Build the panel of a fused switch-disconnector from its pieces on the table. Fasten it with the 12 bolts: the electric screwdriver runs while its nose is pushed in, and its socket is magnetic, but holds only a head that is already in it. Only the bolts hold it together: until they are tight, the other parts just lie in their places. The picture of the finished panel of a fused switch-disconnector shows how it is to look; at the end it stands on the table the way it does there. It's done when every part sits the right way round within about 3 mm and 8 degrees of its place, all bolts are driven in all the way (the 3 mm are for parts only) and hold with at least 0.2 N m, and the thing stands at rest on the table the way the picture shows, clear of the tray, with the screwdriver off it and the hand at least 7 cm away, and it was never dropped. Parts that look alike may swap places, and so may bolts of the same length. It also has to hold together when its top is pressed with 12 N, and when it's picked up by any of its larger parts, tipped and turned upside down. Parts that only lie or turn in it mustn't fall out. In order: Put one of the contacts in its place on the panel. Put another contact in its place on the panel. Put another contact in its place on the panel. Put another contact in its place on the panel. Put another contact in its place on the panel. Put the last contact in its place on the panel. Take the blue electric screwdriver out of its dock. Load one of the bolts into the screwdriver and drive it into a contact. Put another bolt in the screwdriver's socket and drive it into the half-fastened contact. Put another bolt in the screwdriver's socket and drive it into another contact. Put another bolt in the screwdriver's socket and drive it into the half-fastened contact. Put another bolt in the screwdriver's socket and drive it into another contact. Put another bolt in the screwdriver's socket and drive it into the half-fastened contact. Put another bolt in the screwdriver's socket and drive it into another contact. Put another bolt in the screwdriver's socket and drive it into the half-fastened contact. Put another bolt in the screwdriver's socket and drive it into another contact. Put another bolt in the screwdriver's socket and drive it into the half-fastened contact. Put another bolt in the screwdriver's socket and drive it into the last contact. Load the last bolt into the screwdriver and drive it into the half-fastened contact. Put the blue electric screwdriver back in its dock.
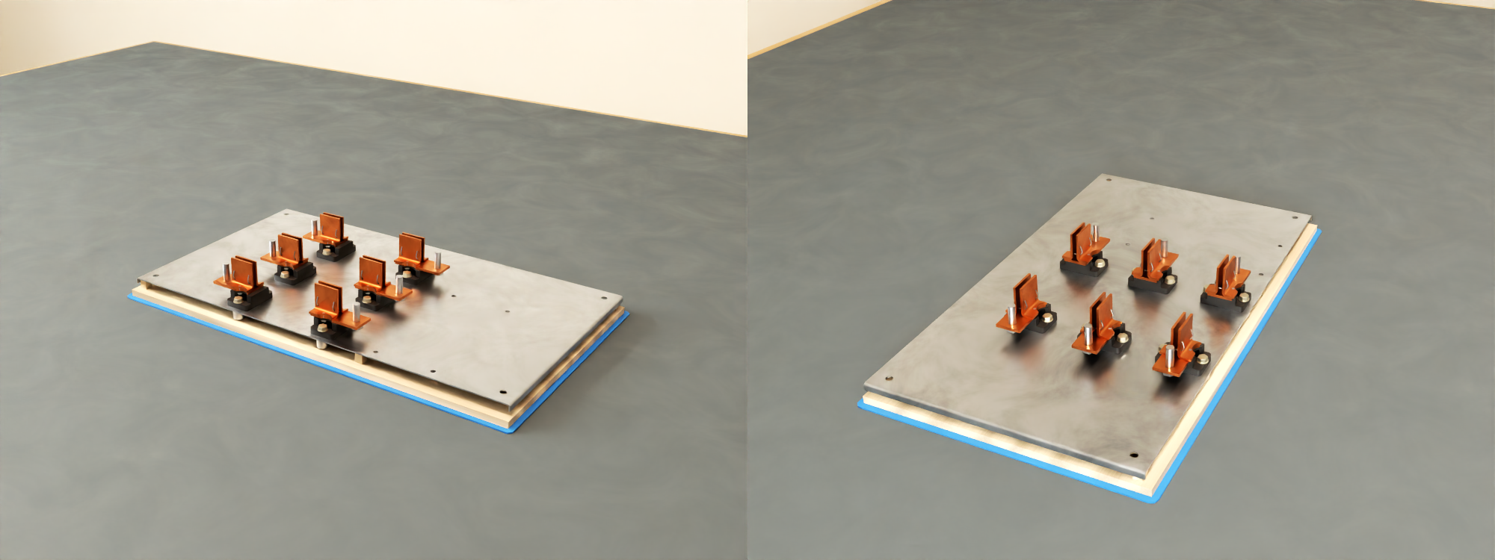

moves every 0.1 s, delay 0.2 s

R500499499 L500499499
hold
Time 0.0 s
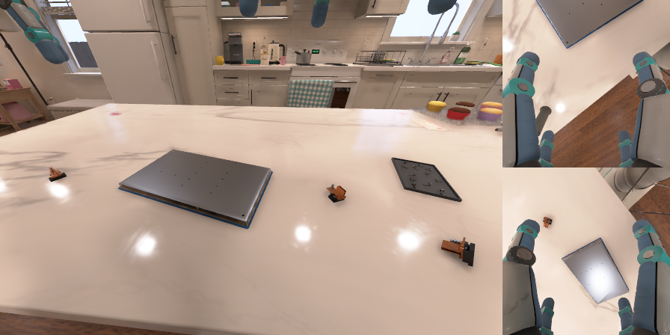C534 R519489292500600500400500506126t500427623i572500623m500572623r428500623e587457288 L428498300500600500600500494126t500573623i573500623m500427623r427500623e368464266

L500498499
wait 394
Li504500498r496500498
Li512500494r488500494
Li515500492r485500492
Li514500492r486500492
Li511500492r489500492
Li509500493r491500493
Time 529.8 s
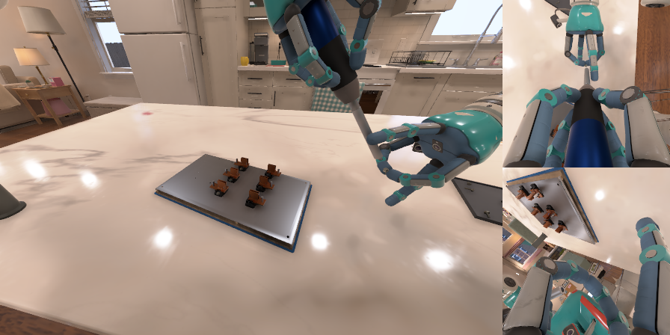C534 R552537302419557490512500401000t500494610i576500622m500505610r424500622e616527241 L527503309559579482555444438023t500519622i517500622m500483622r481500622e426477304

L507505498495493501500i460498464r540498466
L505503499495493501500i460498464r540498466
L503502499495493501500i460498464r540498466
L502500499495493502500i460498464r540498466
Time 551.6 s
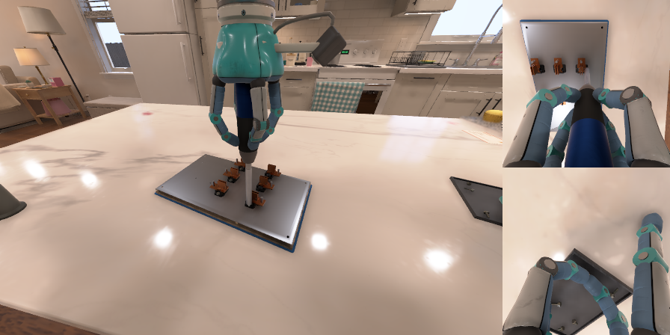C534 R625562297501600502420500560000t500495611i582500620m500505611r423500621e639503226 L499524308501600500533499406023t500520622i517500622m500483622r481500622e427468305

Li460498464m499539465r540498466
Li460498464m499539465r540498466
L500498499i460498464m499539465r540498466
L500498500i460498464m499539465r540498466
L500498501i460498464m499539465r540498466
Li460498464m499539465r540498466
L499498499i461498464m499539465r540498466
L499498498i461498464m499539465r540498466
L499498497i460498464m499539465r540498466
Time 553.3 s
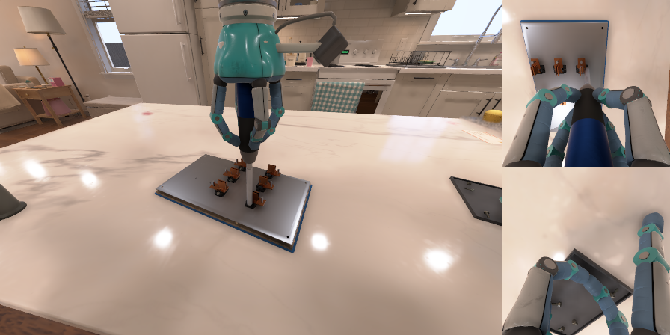C534 R625562297501600502420500560000t500495611i582500619m500505611r423500621e639503226 L499524308501600499533499406023t500520622i517500622m500483622r481500622e427468305

Li461498464m499539465r540498466
Li460498464m499539465r540498466
Li460498464m499539465r540498466
Li460498464m499539465r540498466
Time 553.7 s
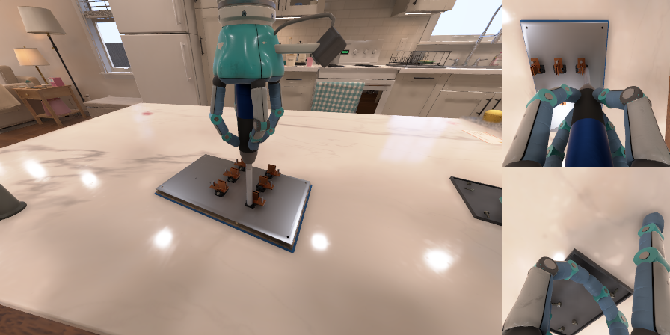C534 R625562297501600502420500560000t500495611i583500619m500505611r423500621e639503226 L499524308501600500533499406023t500519622i517500622m500483622r481500622e427468305

Li460498464m499539465r540498466
Li460498464m499539465r540498466
Li460498464m499539465r540498466
Li460498464m499539465r540498466
Li460498464m499539465r540498466
Li460498464m499539465r540498466
Li460498464m499539465r540498466
Li460498464m499539465r540498466
Li460498464m499539465r540498466
Li460498464m499539465r540498466
Li460498464m499539465r540498466
Li460498464m499539465r540498466
Li460498464m499539465r540498466
Li460498464m499539465r540498466
Li460498464m499539465r540498466
L500499499i460498464m499539465r540498466
L500500499i461498464m499539465r540498466
L500502499i461498464m499539465r540498466
Li461498464m499539465r540498466
L500502499i461498464m499539465r540498466
Lt500473483i461498465m499539465r540498466
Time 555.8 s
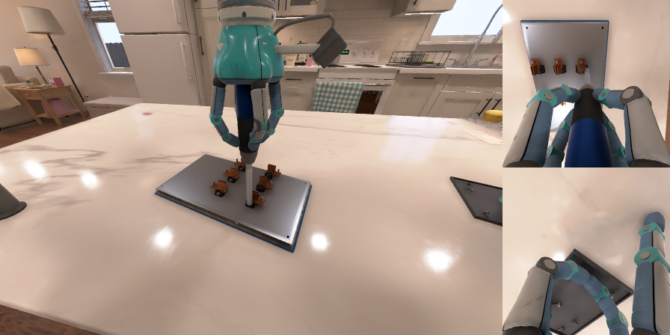C534 R625562297501600502420500560000t500495611i583500619m500505611r423500621e639503226 L499525308501600500533500406023t500519622i517500622m500483621r481500622e427469305

Li461498465m498539465r540498466
Li461498465m498539465r540498466
L499502499i461498464m498539465r540498466
Li461498464m498539465r540498466
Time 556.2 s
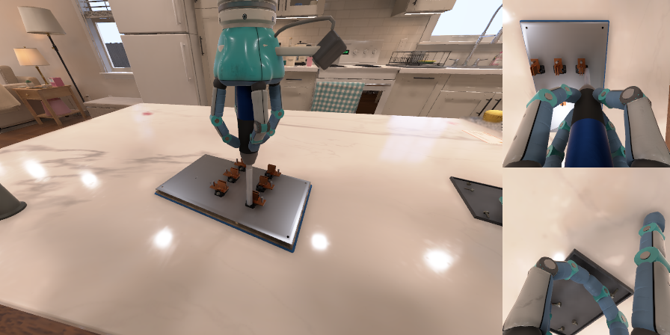C534 R625562297501600502420500560000t500495611i583500619m500505611r423500621e639503226 L499525308501600500533500406023t500519622i517500622m500483621r481500622e427469305

Li461498464m498539465r540498466
Rm500492493 Li461498465m498539465r540498466
Li461498465m498539465r540498466
Li461498465m498539465r540498466
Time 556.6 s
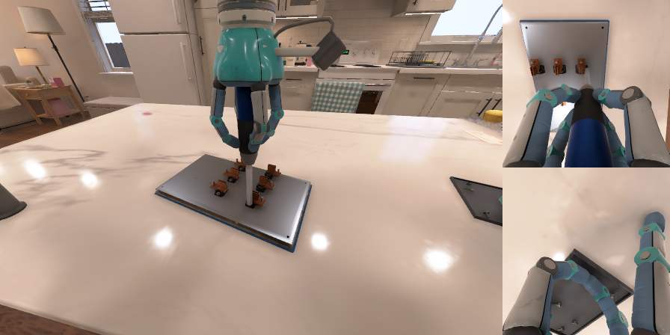C534 R625562297501600502420500560000t500495611i583500619m500505611r423500621e639503226 L499525308501600500533500406023t500519622i517500622m500483621r481500622e427469305

Li461498465m498539465r540498466
Li461498465m498539465r540498466
Li461498465m498539465r540498466
Li461498465m498539465r540498466
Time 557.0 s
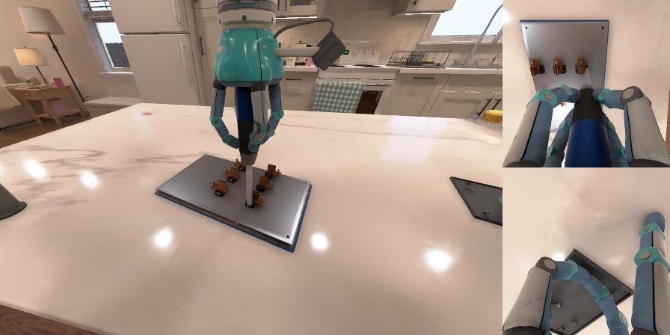C534 R625562297501600502420500560000t500495610i583500619m500505611r423500621e639503226 L499525308501600500533500406023t500519622i517500622m500483621r481500622e427469305

Li461498465m498539465r540498466
Li461498465m498539465r540498466
Li461498465m498539465r540498466
Li461498465m498539465r540498466
Li461498465m498539465r540498466
L499502499i461498465m498539465r540498466
R500497499 Li461498465m498539465r540498466
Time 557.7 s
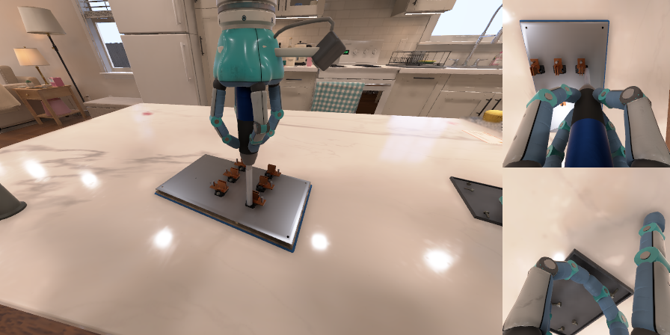C534 R625562297501600502420500560000t500495610i583500619m500505611r423500621e639503226 L499525308501600500533500406023t500519622i517500622m500483621r481500622e427469305

L499503500i461498465m498539465r540498466
R499495500500501501500 Li461498465m498539465r540498466
R499493500500502501500 Li461498465m498539465r540498466
R498490501500503501500 L500502499i461498465m498539465r540498466
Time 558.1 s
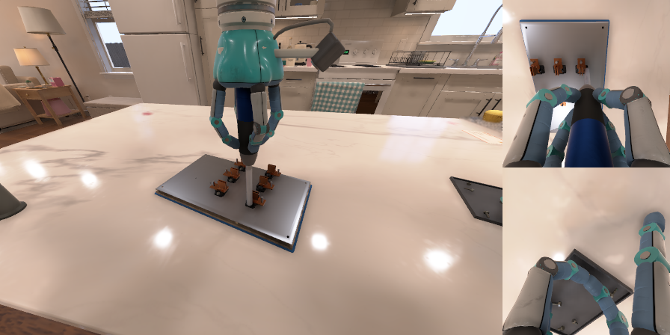C534 R625561297501600501421500561000t500495610i583500619m500505611r424500622e639503226 L499525308501600500533499406023t500520622i517500622m500483621r481500622e427469305

R496488501500505501500 Li461498465m498539465r540498466
R492486500499508502500 Li461498465m498539465r540498466
R489483500499511503500 Li461498465m498539465r540498466
R487481500499513504500 Li461498465m498539465r540498466
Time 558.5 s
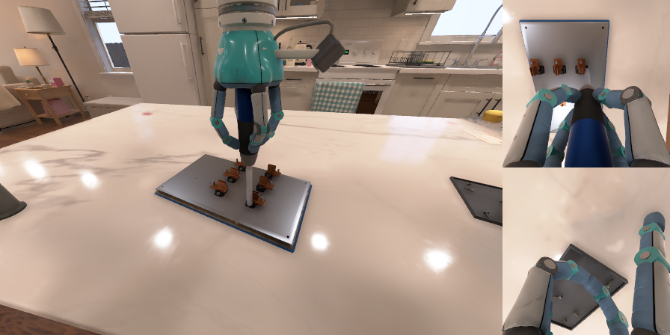C534 R623557297499600501426498567000t500495610i583500619m500505611r425500622e640502227 L499525308501600500533499406023t500520622i517500622m500483621r481500622e427469305

R485481500499514505500 Li461498465m498539465r540498466
R483483500498512506500 L499502499i461498465m498539465r540498466
R482484501498508506500 Li461498465m498539465r540498466
R481485502499503507500 L499503499i461498465m498539465r540498466
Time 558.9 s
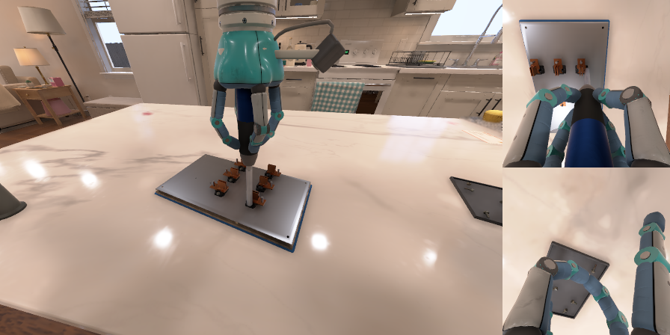C534 R616550298492600500440495580000t500495610i583500619m500505611r425500622e639502228 L499525308501600500533500406023t500519622i517500622m500483621r481500622e427469305

R480486501501498508500 Li461498465m498539465r540498466
R480488501502491509500 Li461498465m498539465r540498466
R481491501503485510500 Li461498465m498539465r540498466
R482493502505479510500 Li461498465m498539465r540498466
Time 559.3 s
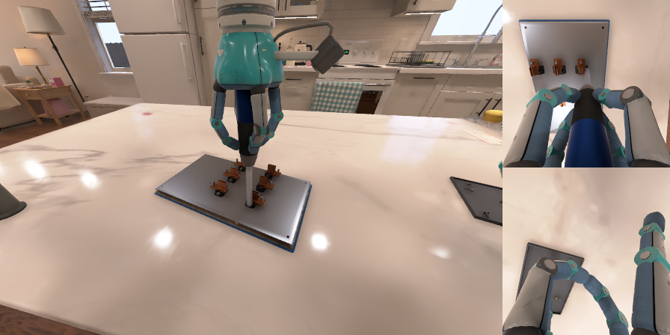C534 R607544298479598500437486576000t500495610i583500619m500505611r425500622e638503230 L499526308501600500533500406023t500519622i517500622m500483621r481500622e427469305

R482495501507474510500 Li461498465m498539465r540498466
R482497501508470510500 Li461498465m498539465r540498466
R483498501510468510500 L500503499i461498465m498539465r540498466
R483498501512468510500 Li461498465m498539465r540498466
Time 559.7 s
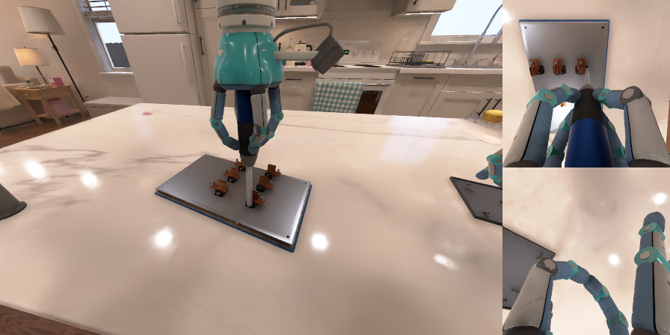C534 R599543299466594499418471549000t500495610i583500619m500505611r425500622e637505232 L499526308501600500533500406023t500519622i517500622m500483621r481500622e427469305

R483498500513469511500 Li461498465m498539465r540498466
R483498500514469511500 Li461498465m498539465r540498466
R483498500515469511500 Li461498465m498539465r540498466
R483498501516470511500 Li461498465m498539465r540498466
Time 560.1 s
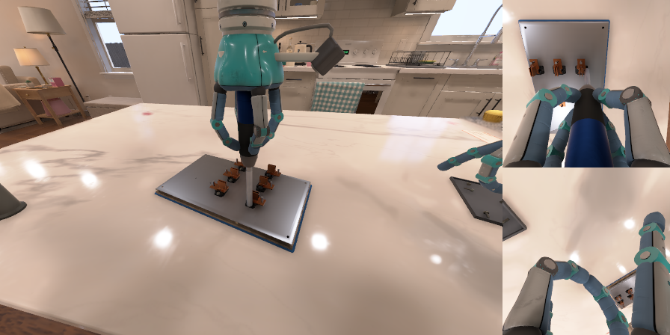C534 R592543300453588497412453501000t500495610i583500619m500505611r425500622e635508232 L499526308501600500533500406023t500519622i517500622m500483621r481500622e427470305

R483498501517471511500 Li461498465m498539465r540498466
R483497501519471511500 Li461498465m498539465r540498466
R483497500520472511500 Li461498465m498539465r540498466
R483498500520473511500 Li461498465m498539465r540498466
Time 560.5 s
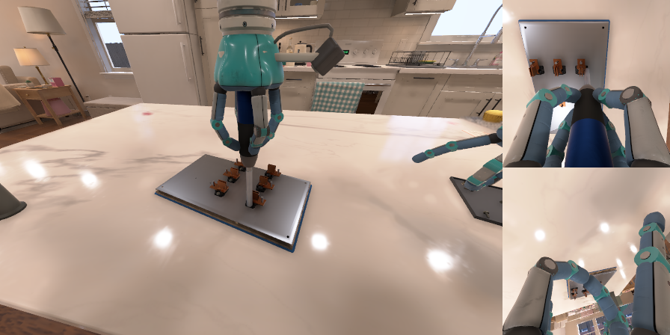C534 R583542301439579495435447446000t500495610i583500619m500505611r425500622e632512234 L499526308501600500533500406023t500520622i517500622m500483621r481500622e427469305

R483498501521474512500 Li461498465m498539465r540498466
R482498502522475512500 Li461498465m498539465r540498466
R482498501522476511500 Li461498465m498539465r540498466
R482497500521479510500 Li461498465m498539465r540498466
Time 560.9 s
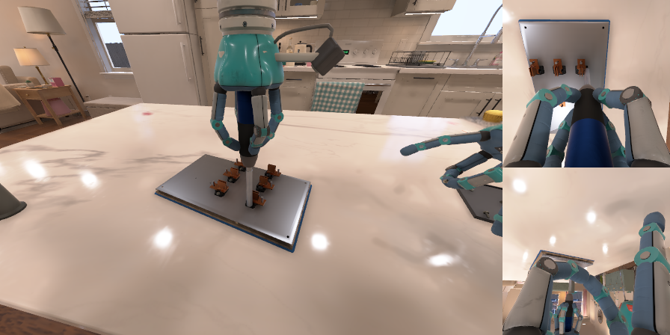C534 R576541301430571494466458416000t500495610i583500619m500505611r425500622e628518235 L499526308501600500533500406023t500520622i517500622m500483621r481500622e427469305

R482496501519482509500 Li461498465m498539465r540498466
R480496501517484509500 Li461498465m498539465r540498466
R478495501515486508500 Li461498465m498539465r540498466
R477495501512489506500 Li461498465m498539465r540498466
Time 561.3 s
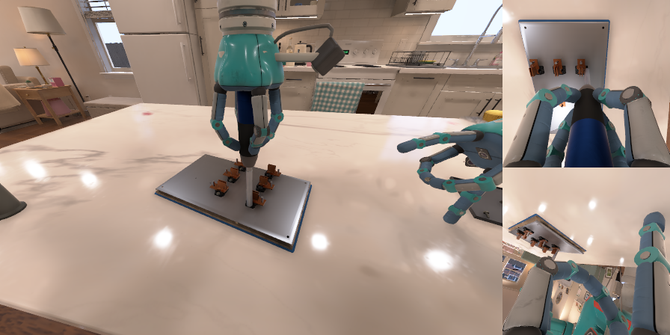C534 R566540301422562491499485401000t500495610i583500619m500505611r425500622e624522236 L499526308501600500533500406023t500520622i517500622m500483621r481500622e427469305

R478494501510491505500 Li461498465m498539465r540498466
R480494501507494504500 Li461498465m498539465r540498466
R482494501504497502500 Li461498465m498539465r540498466
R485495500502498501500 Li461498465m498539465r540498466
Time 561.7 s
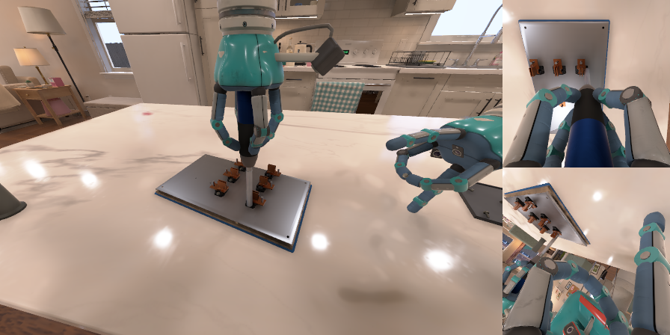C534 R558538302419558490511498401000t500495610i583500619m500505611r425500622e619525239 L499526308501600500533500406023t500520622i517500622m500483621r481500622e427469305

R488495500 Li461498465m498539465r540498466
R491496500 Li461498465m498539465r540498466
R494497500 Li461498465m498539465r540498466
Li461498465m498539465r540498466
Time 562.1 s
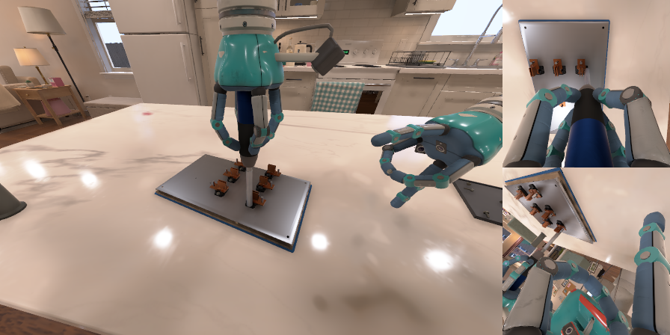C534 R552537302419557489513500401000t500495610i583500619m500505611r425500622e617526241 L499526308501600500533500406023t500520622i517500622m500483621r481500622e427469305

R499498499 Li461498465m498539465r540498466
Li461498465m498539465r540498466
Li461498465m498539465r540498466
Li461498465m498539465r540498466
Li461498465m498539465r540498466
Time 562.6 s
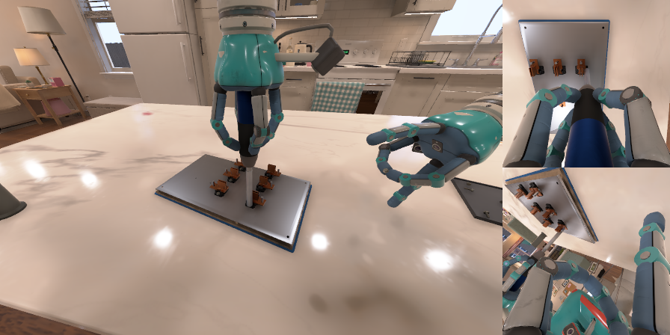C534 R552537302419557489513499401000t500495610i583500619m500505611r425500622e617526241 L499526308501600500533500406023t500520622i517500622m500483621r481500622e427469305

R500499500501500500500 Li461498465m498539465r540498466
Li461498465m498539465r540498466
Li461498465m498539465r540498466
Li461498465m498539465r540498466
Li461498465m498539465r540498466
L499503499t500485493i476498486m499524486r524498487
L499505498t500500499i499500500m500501500r501500500
L499506498t500501500i501500500m500499500r499500500
Lt500502500i502500500m500498500r498500500
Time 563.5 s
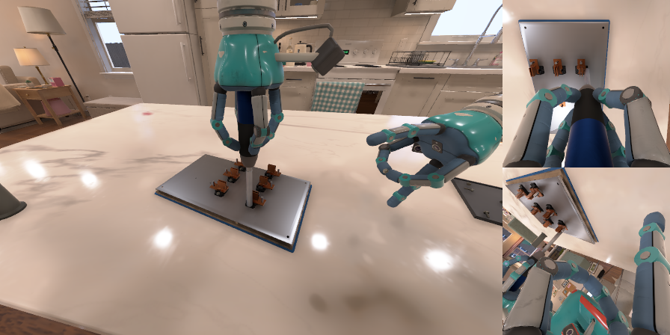C534 R552537302419557490513500401000t500495610i583500619m500505611r425500622e617526241 L499526308501600500533500406024t500520622i518500622m500482622r480500622e427470305

Lt500490496i484500492m500516493r516500493
Lt500478488i468500479m500532480r532500480
Lt500470480i459500466m500540466r541500467
hold
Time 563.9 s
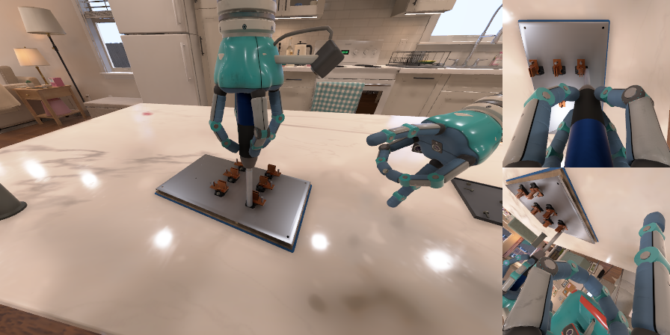C534 R552537302419557490513500401000t500495610i583500619m500505611r425500622e617526241 L499527308501600500533500406025t500521622i518500622m500482622r480500622e427470305

hold
Li461500467m500539467
hold
Rt500504498 L499504499
L499502499
L499498499
Rm500491493 L500492499
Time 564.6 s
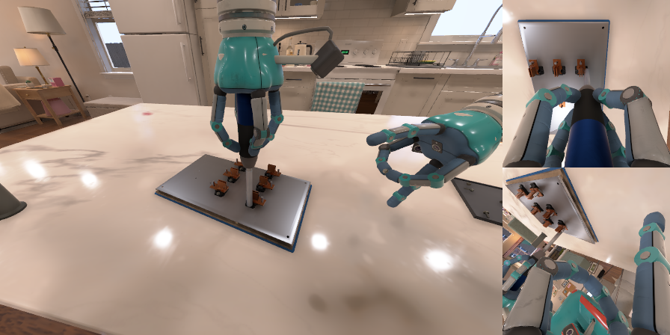C534 R552537302419557490513500401000t500495611i583500619m500505611r425500622e617526241 L499527308501600500533500406023t500519621i517500622m500483621r481500621e427470305

L501484500499499499500
L505474502498497496500
L510468504497494493500
Rm500491492 L517468507495490488500
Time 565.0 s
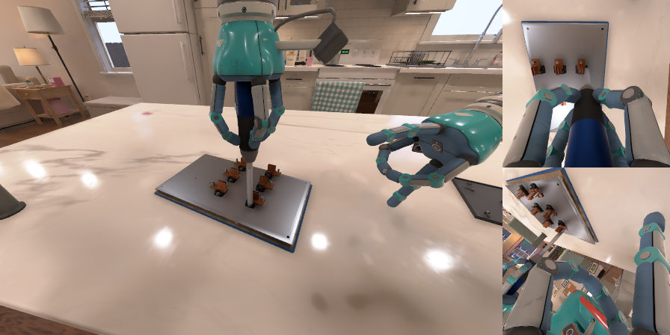C534 R552537302419557490513500401000t500495611i583500619m500505611r425500622e617526241 L500521308504600498535497406023t500519621i517500622m500483622r481500622e426467305

L524468511492485482500
L529470513488482478500
L533473514486481476500
L532478510487483478500
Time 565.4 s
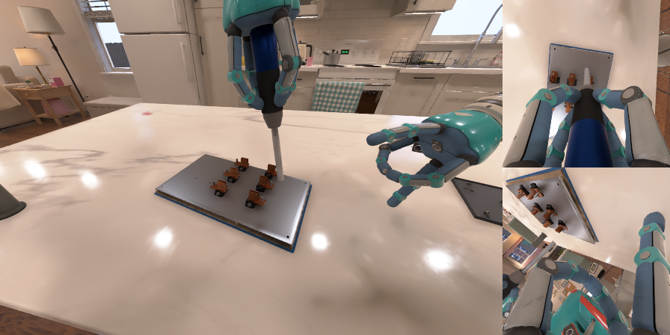C534 R552537302419557490513500401000t500495611i583500619m500505611r425500622e617526241 L510508312528595490550476417023t500519621i517500622m500483622r481500622e425467305

L528484504489486482500
L521490496492490487500
L516496490495494492500
L510500487497498496500
